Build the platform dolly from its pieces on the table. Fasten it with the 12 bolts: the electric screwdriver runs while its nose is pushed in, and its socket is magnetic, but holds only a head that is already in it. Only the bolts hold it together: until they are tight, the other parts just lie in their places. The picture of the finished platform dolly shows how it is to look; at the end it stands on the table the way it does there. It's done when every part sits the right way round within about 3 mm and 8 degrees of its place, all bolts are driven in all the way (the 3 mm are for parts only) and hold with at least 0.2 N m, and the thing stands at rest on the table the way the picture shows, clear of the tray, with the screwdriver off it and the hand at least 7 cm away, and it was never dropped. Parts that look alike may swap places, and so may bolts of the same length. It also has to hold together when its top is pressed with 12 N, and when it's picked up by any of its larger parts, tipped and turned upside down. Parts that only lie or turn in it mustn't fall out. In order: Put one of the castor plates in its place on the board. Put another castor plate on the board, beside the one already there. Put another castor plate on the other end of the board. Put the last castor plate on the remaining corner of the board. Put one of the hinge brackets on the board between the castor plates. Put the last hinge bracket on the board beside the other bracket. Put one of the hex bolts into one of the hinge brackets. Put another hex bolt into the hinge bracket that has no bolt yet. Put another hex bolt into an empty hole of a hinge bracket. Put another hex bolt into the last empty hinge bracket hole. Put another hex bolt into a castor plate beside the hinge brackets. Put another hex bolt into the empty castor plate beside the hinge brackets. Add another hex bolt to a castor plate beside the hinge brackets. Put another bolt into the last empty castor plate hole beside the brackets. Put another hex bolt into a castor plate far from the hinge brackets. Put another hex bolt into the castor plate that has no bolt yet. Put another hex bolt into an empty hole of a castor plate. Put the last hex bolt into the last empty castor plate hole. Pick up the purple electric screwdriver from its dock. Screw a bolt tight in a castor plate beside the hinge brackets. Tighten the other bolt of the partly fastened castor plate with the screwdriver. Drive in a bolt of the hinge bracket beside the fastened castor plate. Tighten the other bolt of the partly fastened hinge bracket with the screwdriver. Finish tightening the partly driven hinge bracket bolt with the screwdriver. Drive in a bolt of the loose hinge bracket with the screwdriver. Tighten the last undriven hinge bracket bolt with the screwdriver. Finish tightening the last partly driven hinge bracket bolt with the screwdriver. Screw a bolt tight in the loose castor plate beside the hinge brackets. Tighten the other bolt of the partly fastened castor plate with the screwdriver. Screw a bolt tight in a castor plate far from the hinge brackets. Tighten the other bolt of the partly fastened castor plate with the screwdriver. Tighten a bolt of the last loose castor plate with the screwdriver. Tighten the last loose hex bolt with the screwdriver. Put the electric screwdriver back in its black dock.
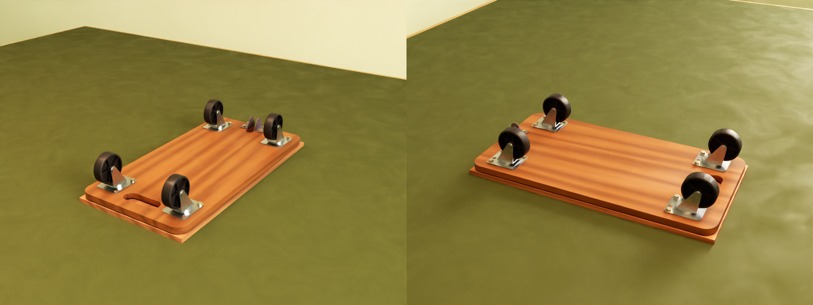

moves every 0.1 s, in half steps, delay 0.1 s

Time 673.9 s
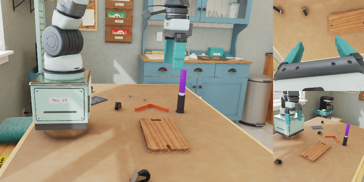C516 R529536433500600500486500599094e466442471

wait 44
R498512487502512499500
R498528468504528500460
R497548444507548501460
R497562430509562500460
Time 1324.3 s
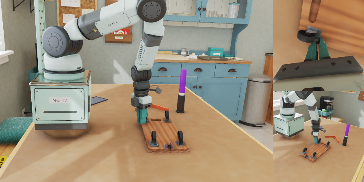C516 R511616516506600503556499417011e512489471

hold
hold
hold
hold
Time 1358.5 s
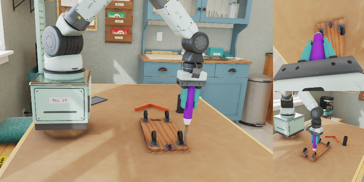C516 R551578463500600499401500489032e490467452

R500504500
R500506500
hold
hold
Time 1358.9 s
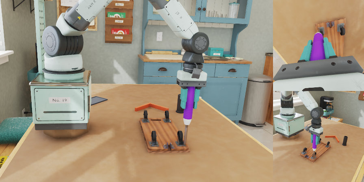C516 R551578463499600499401499489032e490467452

R500504500
R500506500
hold
hold
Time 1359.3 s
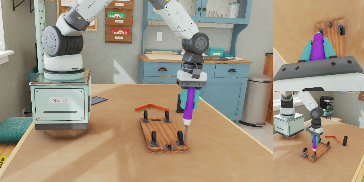C516 R551579463499600499401499489032e490467452

hold
R500506500
hold
hold
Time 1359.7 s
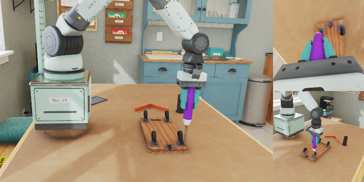C516 R551579463499600499401499489032e490467452

hold
hold
R500506500
hold
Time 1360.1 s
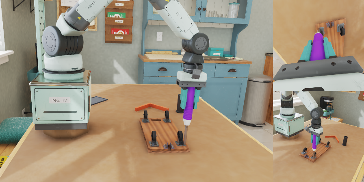C516 R551579463499600499401499489032e490467452

hold
hold
hold
hold
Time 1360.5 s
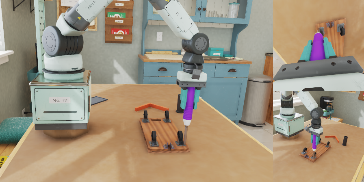C516 R551579463499600499401499489032e490467452

hold
Re508492525
hold
R501504502
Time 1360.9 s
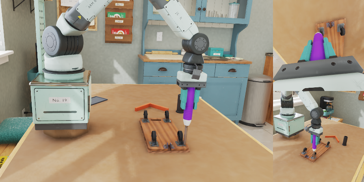C516 R551579463499600499401499489032e491466455

R501500502500500500500
R504496503
hold
hold
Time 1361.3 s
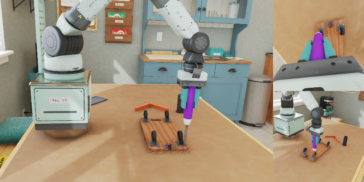C516 R552578463499600498401499489032e491466455

R501500502
hold
hold
hold
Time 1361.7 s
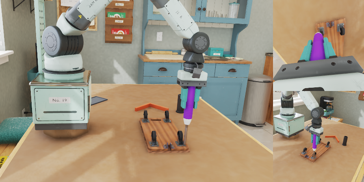C516 R551578463499600498401499489032e491466456

hold
hold
R501502502
R500504500
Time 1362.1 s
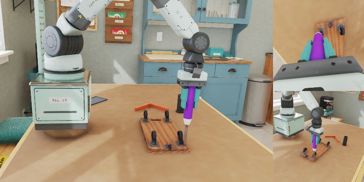C516 R551578463499600498401499489032e491466456

hold
hold
hold
hold
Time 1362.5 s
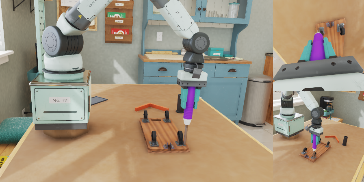C516 R551578463499600498401499489032e491466456

hold
hold
R501504502
hold
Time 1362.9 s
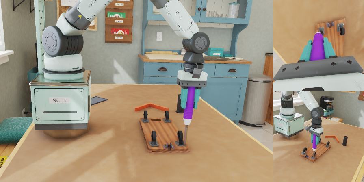C516 R551578463499600498401499489032e491466456

R500506500
hold
hold
hold
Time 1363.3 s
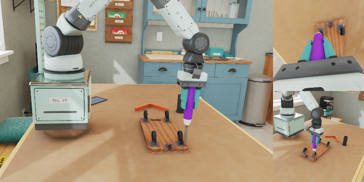C516 R551579463499600498401499489032e491466455

R501506502
hold
hold
hold
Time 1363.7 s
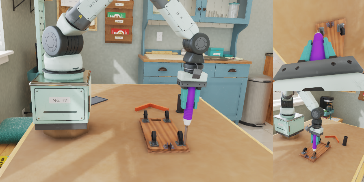C516 R551579463499600498401499489032e492466456

hold
R500506500
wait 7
Re503498512
hold
hold
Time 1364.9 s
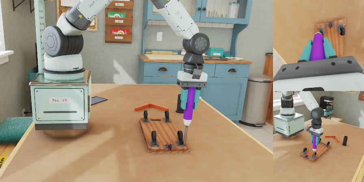C516 R552579463499600498401498489032e492466457

hold
hold
hold
hold
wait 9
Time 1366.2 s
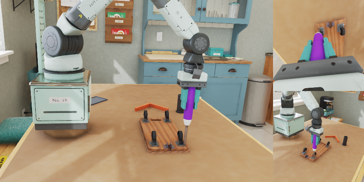C516 R552579463499600498401498489032e492466457

hold
hold
hold
hold
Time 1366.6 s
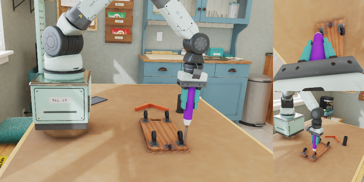C516 R552579463499600498401498489032e492466457

hold
hold
hold
hold
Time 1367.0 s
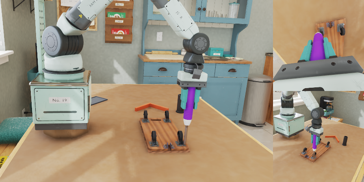C516 R552579463499600498401498489032e492466457

hold
hold
hold
hold
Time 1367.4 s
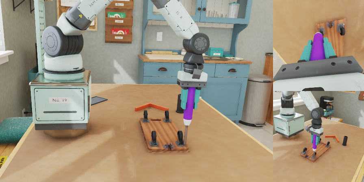C516 R552579463499600498401498489032e492466457

hold
hold
hold
hold
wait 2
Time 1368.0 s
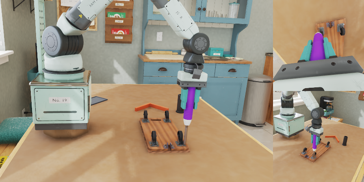C516 R552579463499600498401498489032e492466457

hold
hold
hold
hold
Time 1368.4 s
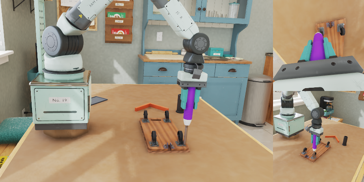C516 R552579463499600498401498489032e492466457

hold
hold
hold
hold
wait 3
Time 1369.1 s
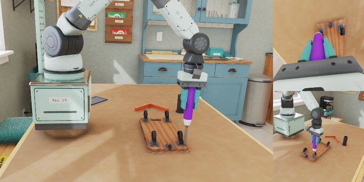C516 R552579463499600498401498489032e492466457

hold
hold
hold
hold
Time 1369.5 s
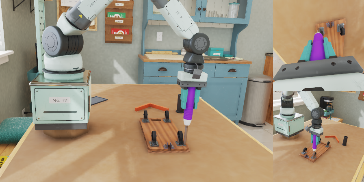C516 R552579463499600498401498489032e492466457

hold
hold
hold
hold
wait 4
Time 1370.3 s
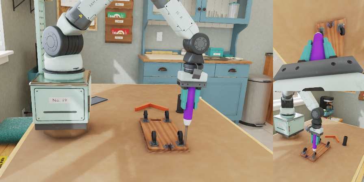C516 R552579463499600498401498489032e492466457

hold
hold
hold
hold
hold
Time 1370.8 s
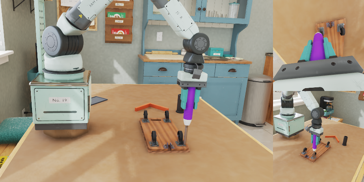C516 R552579463499600498401498489032e492466457

hold
hold
hold
hold
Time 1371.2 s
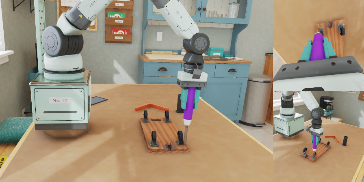C516 R552579463499600498401498489032e492466457

hold
hold
hold
hold
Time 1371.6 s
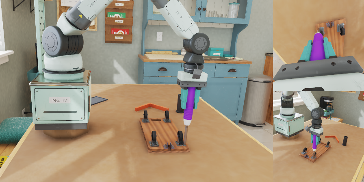C516 R552579463499600498401499489032e492466457

hold
hold
hold
hold
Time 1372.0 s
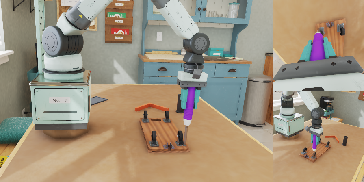C516 R552579463499600498401499489032e492466457

hold
hold
hold
hold
hold
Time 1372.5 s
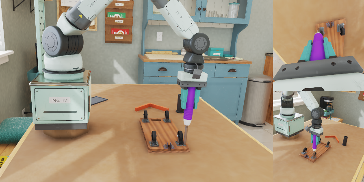C516 R552579463499600498401499489032e492466457

hold
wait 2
R500504500
R500500500
R500496500
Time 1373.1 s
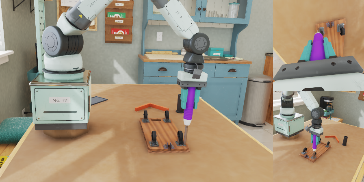C516 R552578463499600498401499489032e492465457

R500490500
R500482500
R500472500
R500472504
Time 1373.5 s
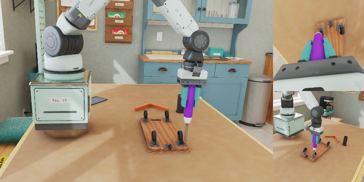C516 R551574464499600499401499489032e490464457

R502476504
R501484502
hold
R501496502
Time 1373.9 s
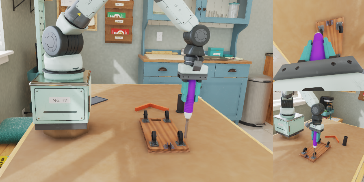C516 R552572464499600499401499489032e489462458

hold
hold
hold
hold
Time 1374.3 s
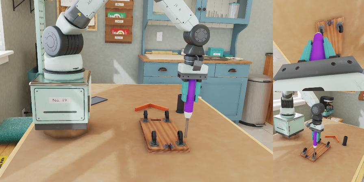C516 R552572464499600499401499489032e489462458

hold
hold
hold
hold
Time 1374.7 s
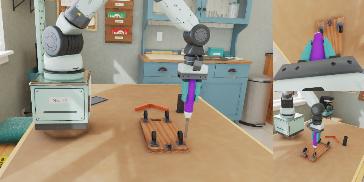C516 R552572464499600499401499489032e489462458

hold
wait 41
R499500498
R501508497
R500516496
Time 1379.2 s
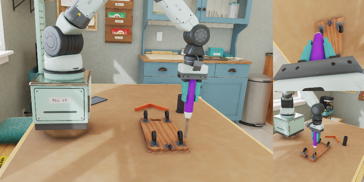C516 R552573464499600499401499489032e489462458

R502518499
R501516502
R501512502
R500510500
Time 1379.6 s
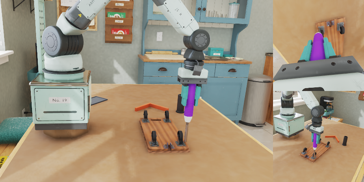C516 R552577464499600499401499489032e491464457

R499506498
R499504498
hold
hold
